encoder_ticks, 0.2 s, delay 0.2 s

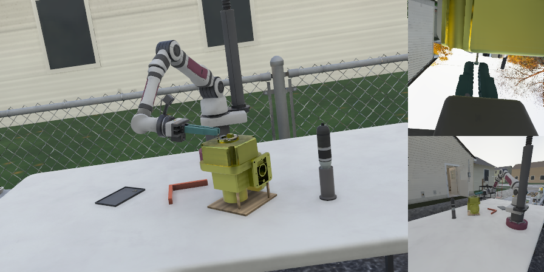R joints 31 51 90 46 106 4, 490 -16 986, 42 90 -14, -91 41 -4, 6. Camera 1689 -28 1258, -97 -2 -23, 2 99 -14
2403,2624,3068,2574,3252,2089,6

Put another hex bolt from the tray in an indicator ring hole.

2403,2629,3067,2575,3250,2086,0
